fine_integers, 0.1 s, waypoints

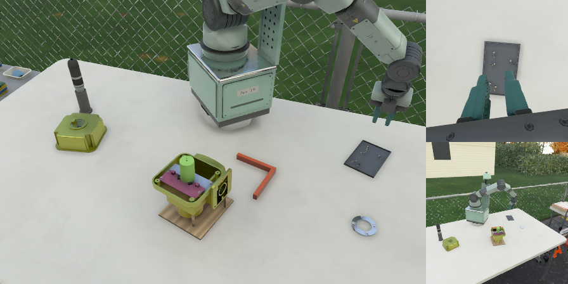R -297 407 160, -22 -19 -96, -65 76 0, 24. Camera 514 995 810, -32 -69 -65, -91 42 0
-29733,40665,15966,9934,-26862,1465,2423

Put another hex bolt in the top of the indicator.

-30638,41086,11966,12271,-26234,1638,2423
